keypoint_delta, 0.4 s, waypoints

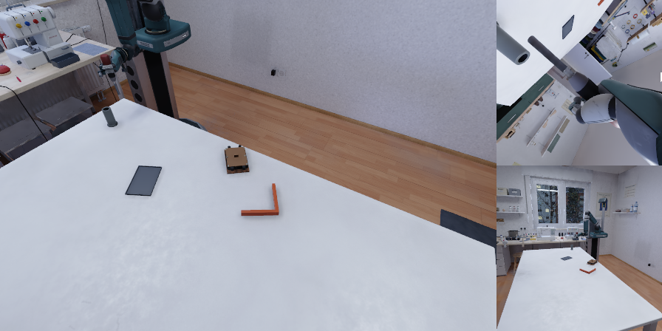R -654 534 1090, -79 0 -61, 61 -6 -79, 0, tips 35 65 102, 20 40 65, 5 40 64. Base. Camera 780, 1 71 70, 100 -2 0

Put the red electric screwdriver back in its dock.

R500499500500501500500501500t500501500i502509493m500506496 B500500500
